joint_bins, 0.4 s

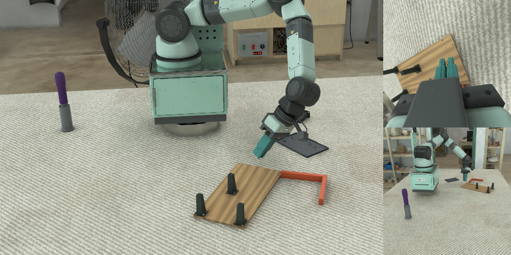R joints -75 72 -46 96 29 54 158, 355 199 65, -4 -53 -85, -70 62 -36, 6. Camera 1819 -7 840, -91 0 -42, 3 100 -4

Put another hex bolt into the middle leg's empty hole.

159 100 140 165 162 69 103 16
